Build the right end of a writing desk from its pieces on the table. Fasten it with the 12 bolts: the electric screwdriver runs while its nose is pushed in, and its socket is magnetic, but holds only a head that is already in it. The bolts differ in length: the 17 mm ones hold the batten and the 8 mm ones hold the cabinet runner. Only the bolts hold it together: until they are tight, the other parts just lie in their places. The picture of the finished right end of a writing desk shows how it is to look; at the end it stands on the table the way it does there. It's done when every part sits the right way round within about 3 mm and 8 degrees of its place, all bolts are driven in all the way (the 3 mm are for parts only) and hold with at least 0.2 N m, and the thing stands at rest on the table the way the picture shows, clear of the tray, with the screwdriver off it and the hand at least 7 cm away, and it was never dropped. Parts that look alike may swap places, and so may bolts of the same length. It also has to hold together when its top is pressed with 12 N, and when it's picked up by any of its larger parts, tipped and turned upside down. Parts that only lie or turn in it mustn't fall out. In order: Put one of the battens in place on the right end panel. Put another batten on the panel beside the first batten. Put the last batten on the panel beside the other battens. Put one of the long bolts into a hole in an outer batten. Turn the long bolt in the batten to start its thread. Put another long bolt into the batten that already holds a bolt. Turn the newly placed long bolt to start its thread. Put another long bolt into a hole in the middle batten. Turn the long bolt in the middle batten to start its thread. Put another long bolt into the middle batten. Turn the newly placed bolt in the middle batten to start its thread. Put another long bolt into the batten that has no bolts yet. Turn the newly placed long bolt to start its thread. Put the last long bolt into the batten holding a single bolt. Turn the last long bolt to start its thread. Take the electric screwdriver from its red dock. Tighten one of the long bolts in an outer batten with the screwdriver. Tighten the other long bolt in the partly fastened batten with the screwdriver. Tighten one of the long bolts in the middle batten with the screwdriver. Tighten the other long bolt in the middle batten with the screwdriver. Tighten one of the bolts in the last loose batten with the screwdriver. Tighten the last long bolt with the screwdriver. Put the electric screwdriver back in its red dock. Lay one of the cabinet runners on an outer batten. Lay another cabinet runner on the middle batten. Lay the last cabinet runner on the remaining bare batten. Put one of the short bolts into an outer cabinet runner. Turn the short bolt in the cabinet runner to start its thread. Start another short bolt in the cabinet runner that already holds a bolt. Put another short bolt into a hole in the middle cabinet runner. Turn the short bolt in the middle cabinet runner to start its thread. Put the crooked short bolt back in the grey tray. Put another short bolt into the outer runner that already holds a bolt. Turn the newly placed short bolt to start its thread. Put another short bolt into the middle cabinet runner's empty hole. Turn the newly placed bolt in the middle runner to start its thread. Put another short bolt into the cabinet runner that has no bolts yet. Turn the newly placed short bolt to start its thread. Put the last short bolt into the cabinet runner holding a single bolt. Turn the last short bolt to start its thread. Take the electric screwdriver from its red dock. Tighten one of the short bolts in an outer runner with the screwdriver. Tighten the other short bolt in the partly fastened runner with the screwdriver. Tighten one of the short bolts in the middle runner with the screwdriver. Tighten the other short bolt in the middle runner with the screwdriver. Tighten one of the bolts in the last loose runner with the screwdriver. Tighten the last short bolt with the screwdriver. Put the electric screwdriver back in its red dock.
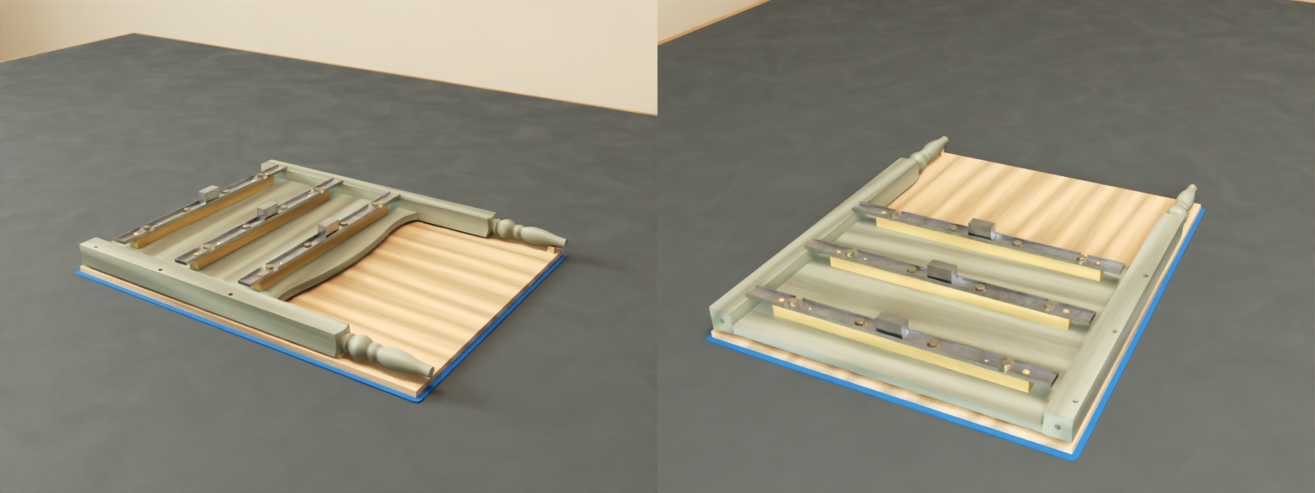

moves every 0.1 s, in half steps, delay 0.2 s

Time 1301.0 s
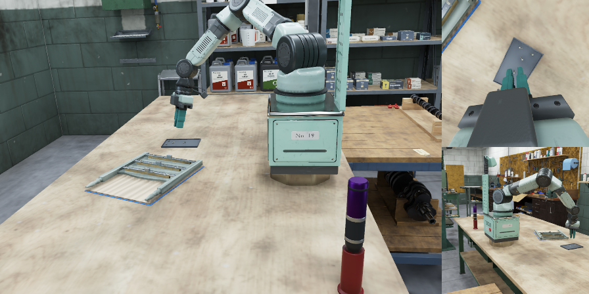C519 R454611637474595484446500584011e530501638

R504518498494502510500
R504518498496500506500
R500512500497500504500
R500510500497500504500
R500506500
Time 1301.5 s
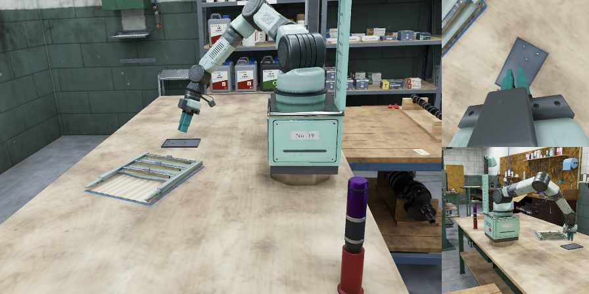C519 R456616636464591478447500585011e537507642

R500504500
hold
hold
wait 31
R504504503499500503500
R507508505498502505503
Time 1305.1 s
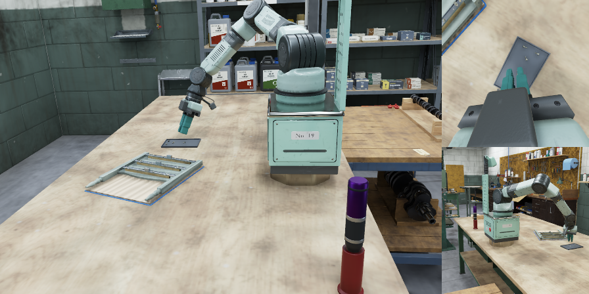C519 R456617637463590477448500585011e537509643

R509512505494502510500
R506512504490504516500
R504510503488506521495
R503508501486506527500
R501508502487506528500
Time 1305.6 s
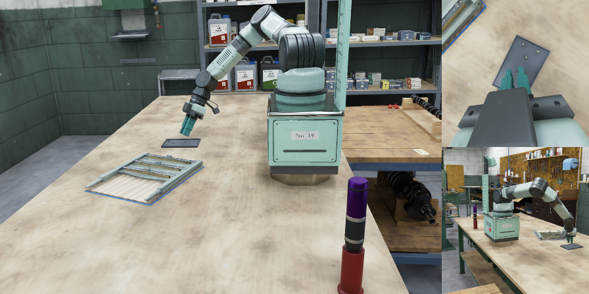C519 R458620638452583472450500587008e548518647

R501506502487506528500
R498502501486504527500
R501502502486504522497
R501502502489504519500
R500502500492504515500
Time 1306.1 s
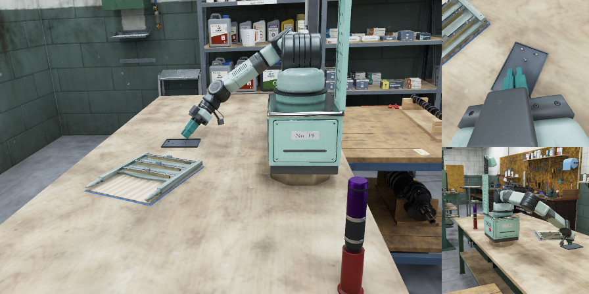C519 R458621638433566466454500589000e566539649

R500504500495502512500
R501504502495502509500
R501506502496502506500
R500510500
R500510500
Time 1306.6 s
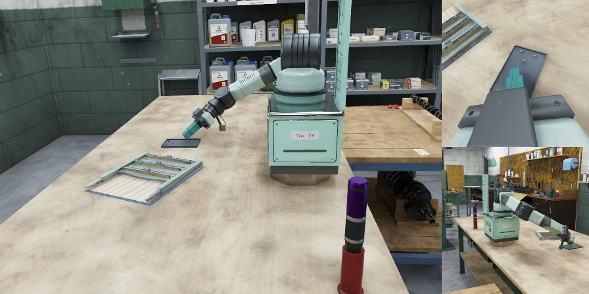C519 R458622638426557464456500590000e572551647

R502508499
R502506499
hold
hold
hold
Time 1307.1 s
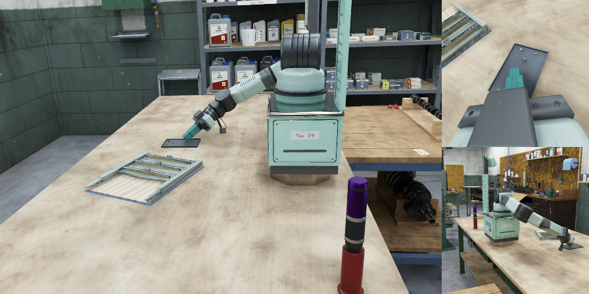C519 R458624638426556464456500590000e573552646

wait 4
R498504501
R497506499
R497506499
R498504501
hold
R499500498
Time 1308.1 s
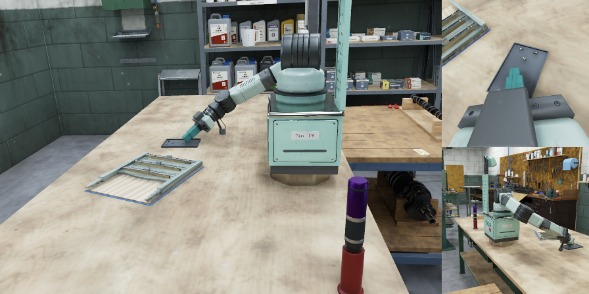C519 R458625638426556464456500590000e572553646

R496500497
R496500497
R497500499
hold
hold
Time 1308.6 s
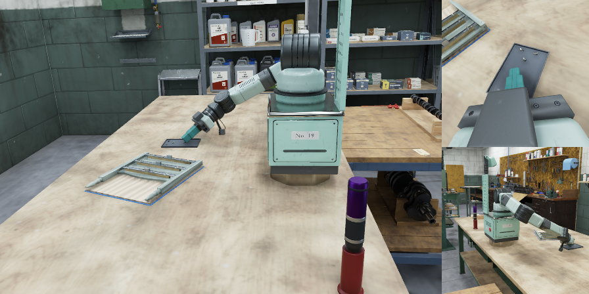C519 R457625638426556464456500590000e571553646

R499500498
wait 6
R498500501
R498502501
hold
hold
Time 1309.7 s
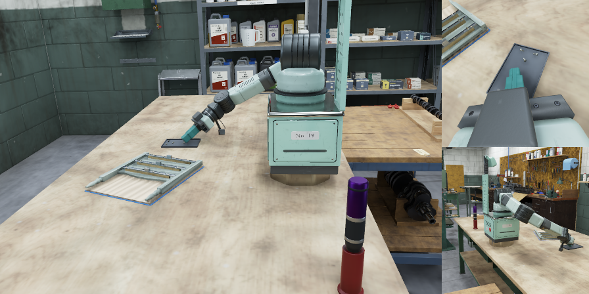C519 R457625638426556464456500590000e571553646

hold
hold
hold
hold
R500500500500500500511
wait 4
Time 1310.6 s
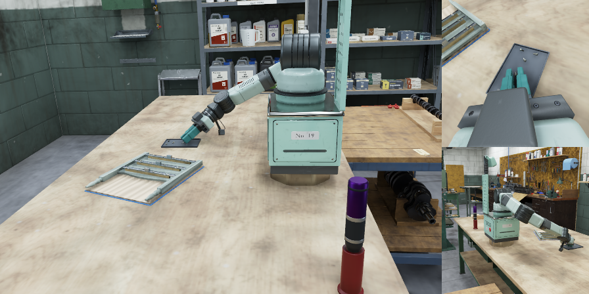C519 R457625637426556464456500590011e571553646

R499500498
hold
R496500497
hold
hold
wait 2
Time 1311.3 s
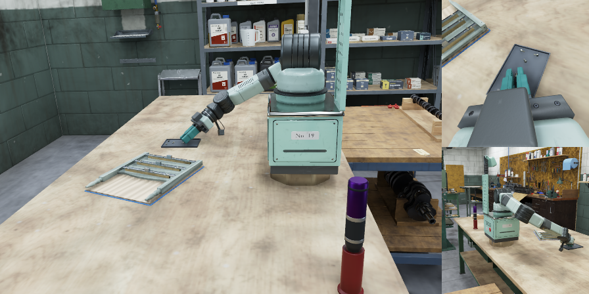C519 R456625637426556464456500590011e571553646

hold
hold
hold
hold
hold
hold
hold
hold
hold
R498500501
R497500499
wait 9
R501498502
hold
hold
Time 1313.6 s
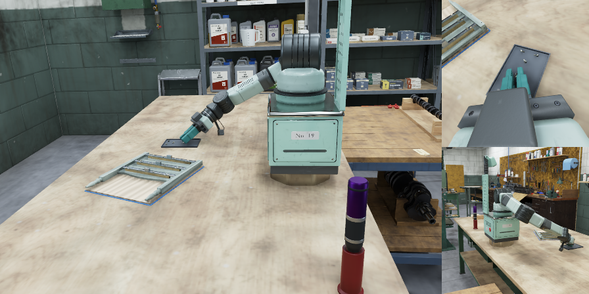C519 R456625637426556464456500590011e570553647

hold
hold
hold
hold
hold
R499500498
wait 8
R500500500500500500497
R500500500500500500509
hold
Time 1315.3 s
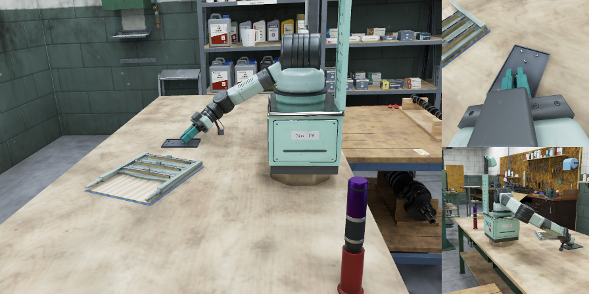C519 R456625637426556464456500590011e570553647

R500500500500500500497
R500500500500500500497
hold
hold
hold
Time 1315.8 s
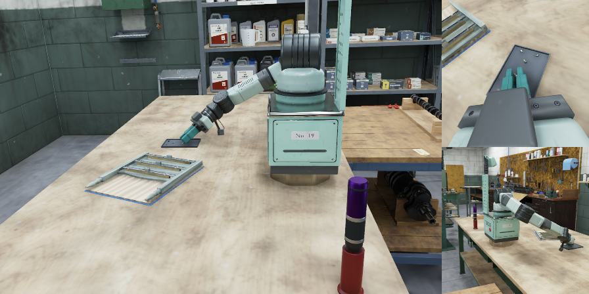C519 R456625637426556464456500590004e570553647

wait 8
R500500500500500500507
hold
hold
hold
hold
R500498500
R500496500
R500490500
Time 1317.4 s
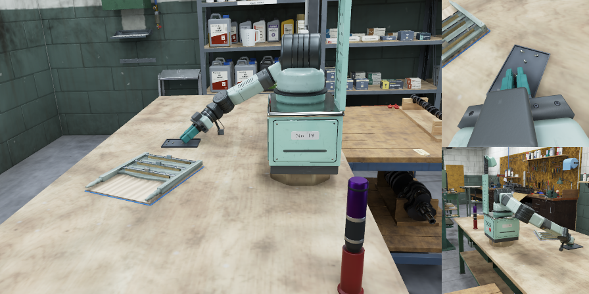C519 R456625637426556464456500590011e570553647

R500486500
R501484502
R502482499
R502488499
R500494500
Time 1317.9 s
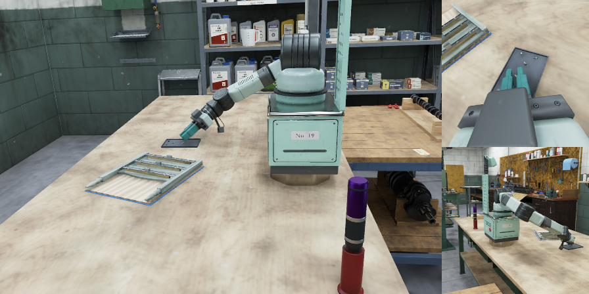C519 R456622637426556464457500590011e571550647

hold
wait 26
R500498500
R500488500
R498476501
R496464502504498494500
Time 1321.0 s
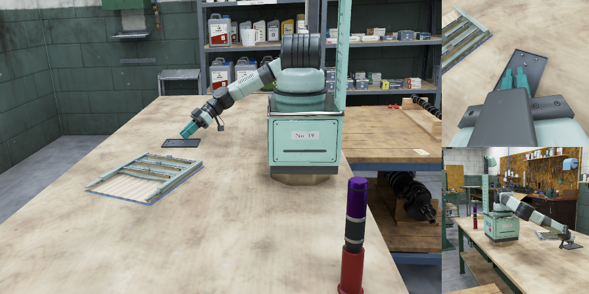C519 R456620637426556464456500590011e571549647

R489458501506494486500
R477458502512492474500
R467466505517490467500
R462482505520488464500
R464500504519490466500
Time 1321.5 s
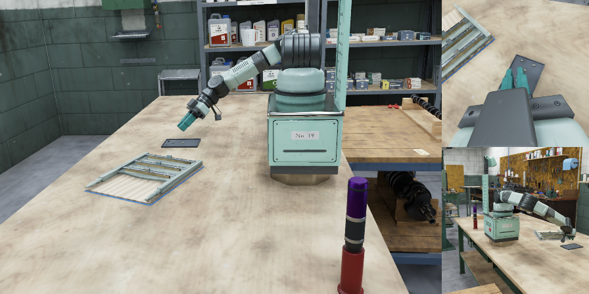C519 R451610638438571466452500587011e557526649

R468512502517492472500
R477522502514494478500
R486524503510496484500e449498487
R489522501508496489500
R496520500505498493500
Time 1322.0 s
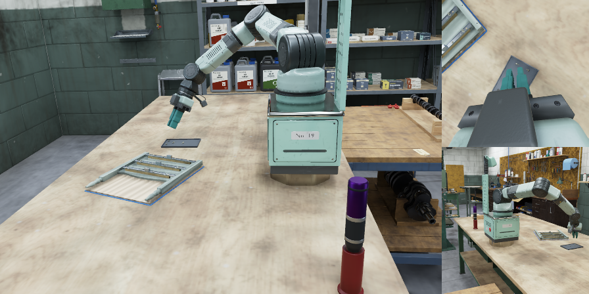C519 R444613638459587473446500584011e534515643

R497516499502498495500
R500512500
R499508498502500499500
hold
hold
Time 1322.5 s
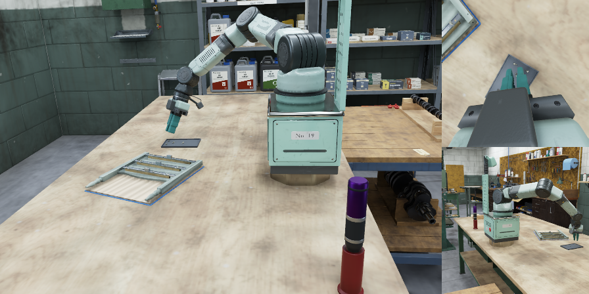C519 R443617638463590475444500583011e530516642

hold
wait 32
R501502502500500500503
R506506504497498504500
R510510506495496507495
R510512506490496512500
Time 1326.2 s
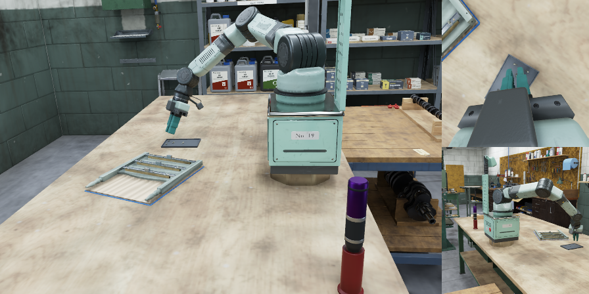C519 R443617638463590475444500583014e531517643

R507510505486494516500
R506508504484492521500
R504506500483492524500
R504506498481492525500
R503504501481492525500
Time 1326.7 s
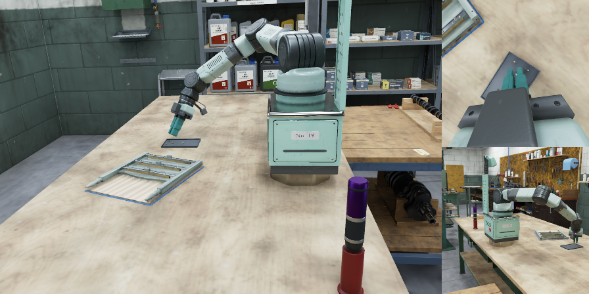C519 R446620640453580463439501579008e543532648

R501504502483494524500
R500502500485494520497
R501502497489494514500
R502504499492496511500
R502504499494498510497
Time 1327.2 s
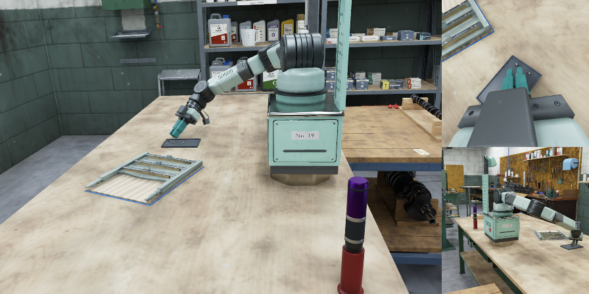C519 R446621640442562448434500575008e551550647

R502506499495498507500
R501508502
R501510502498498501500
R500508500
R500508500
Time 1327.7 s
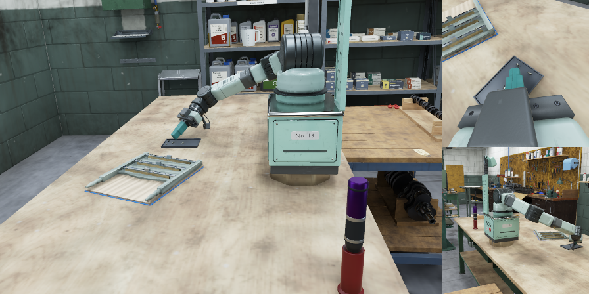C519 R447622640439556444432500574000e552556646

hold
hold
hold
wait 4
R499502498
R497506499
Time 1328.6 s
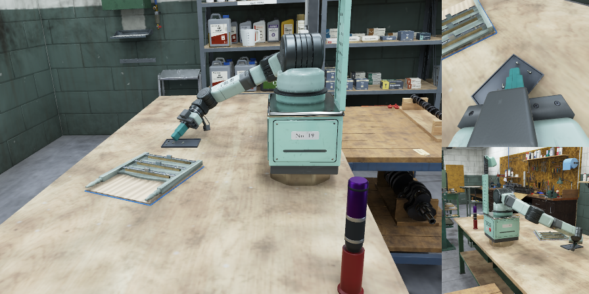C519 R447624640439556444432500573000e551557646

R497508499
R499508498
R499504498
R497502499
R497500499
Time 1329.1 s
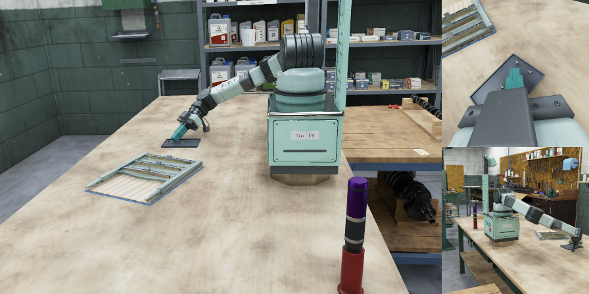C519 R446625639439556444432500573000e551558646

R496500497
hold
R499500498
hold
hold
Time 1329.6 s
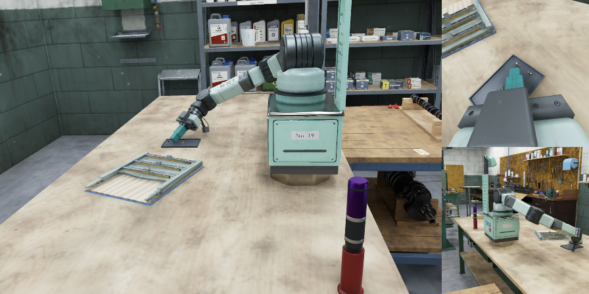C519 R446625639439556444432500573000e550558646

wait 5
R500500500500500500514
R500500500500500500511
hold
hold
hold
R497500499
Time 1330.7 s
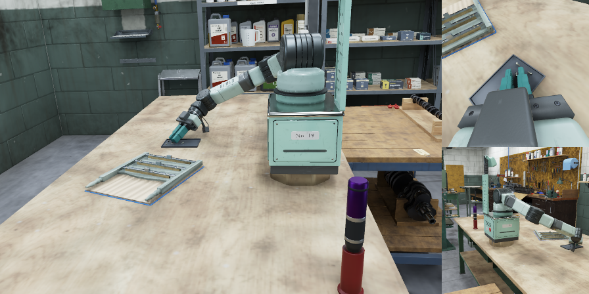C519 R446625639439556444432500573014e550558646

R497500499500500500507
R497500499
R497500499
hold
hold
hold
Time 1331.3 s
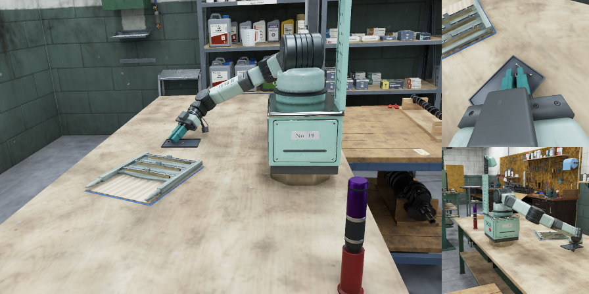C519 R445625638439556444432500573011e550558646

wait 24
R499500498
hold
hold
hold
hold
hold
hold
hold
R500500500500500500497
hold
R500500500500500500509
R500500500500500500497
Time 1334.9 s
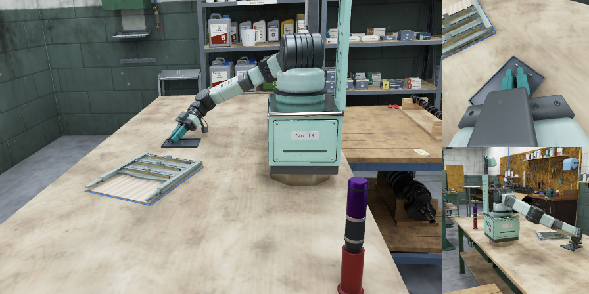C519 R445625638439556444432500573006e550558646

R500500500500500500497
hold
hold
hold
hold
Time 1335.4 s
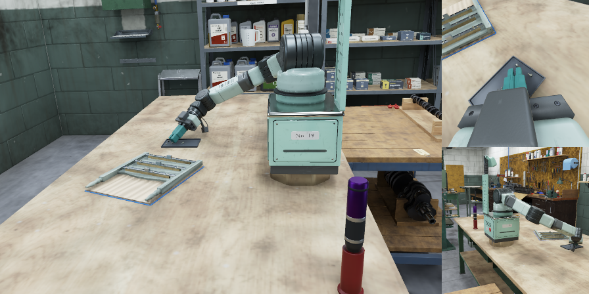C519 R445625638439556444432500573005e550558646

R500500500500500500490
hold
hold
hold
hold
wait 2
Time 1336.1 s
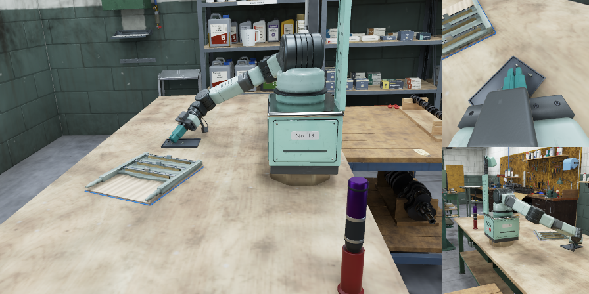C519 R445625638439556444432500573005e550558646

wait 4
R502496499
R502486499
R501472497503500496500
R500460491507498492500
R506454475513494485500
R511448455521490479500
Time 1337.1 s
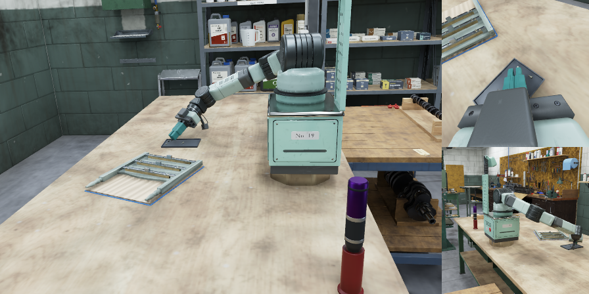C519 R445620637441559445432500573005e550551647

R518454436525488474500
R521466423528488471500
R522476413528488471500e438364472
R522482409531488472500
R524490408530488474500
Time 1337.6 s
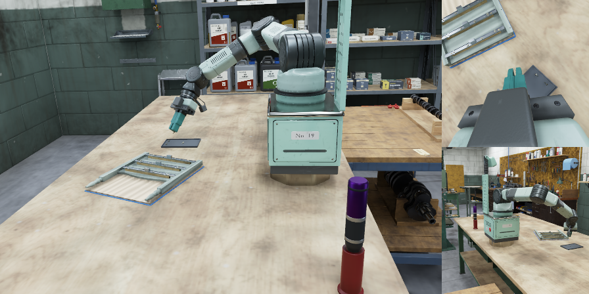C519 R450609620462582457425500566005e541517646

R525492405530488474500
R525498405530488474500
R522502407532488475500
R521506410532490478500e390430369
R520508417530490479500
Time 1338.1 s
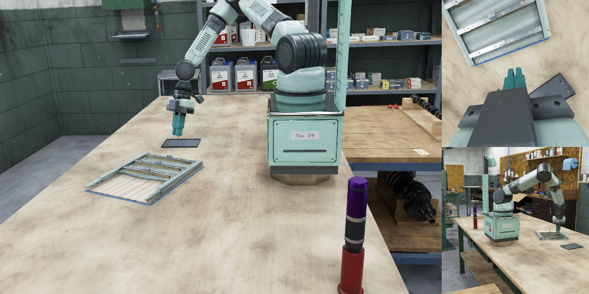C519 R457608595487597481418500557005e513487620

R519514424530490479500
R517518438527490482500
R515524444524492486500
R512524456521494488500
R510524466517494489500
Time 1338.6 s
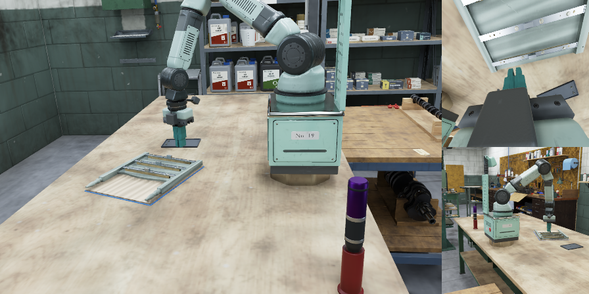C519 R462612576503600506413500550005e492480588

R507522477514494491500
R506520484511496495500
R502516490509498496500
R502514495
R501512497504498498500
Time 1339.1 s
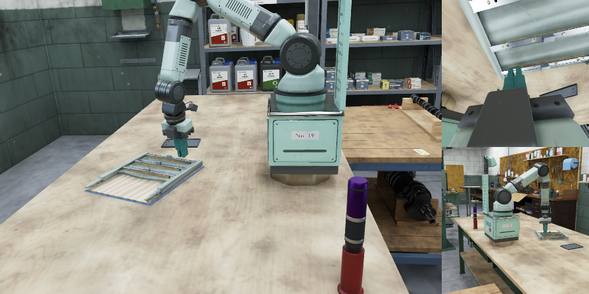C519 R464618570510598519411500547005e484485575

hold
R500502500502500499500
hold
hold
hold
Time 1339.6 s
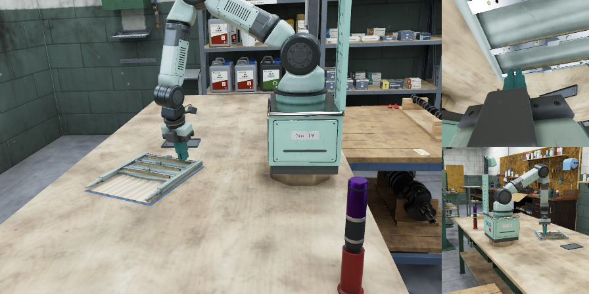C519 R464619570510597521411500546005e483486573

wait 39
R499502503
R498504505
R501504506
hold
R501504502
hold
hold
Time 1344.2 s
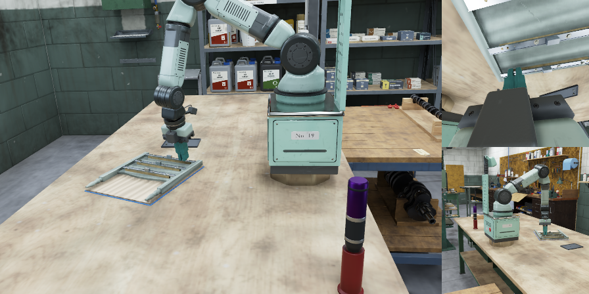C519 R464620571510597521411500546005e483487574

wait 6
R500502500
hold
R498502501
R498502501
R500504500
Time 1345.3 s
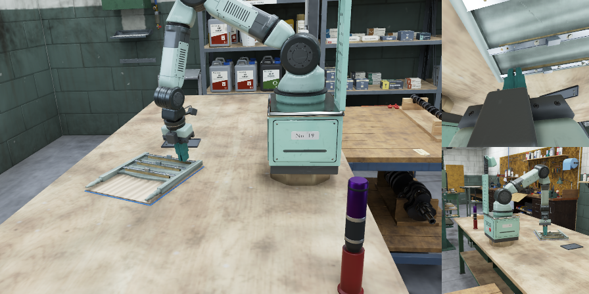C519 R464621571511597521411500546005e482487574

hold
R500500500
hold
hold
hold
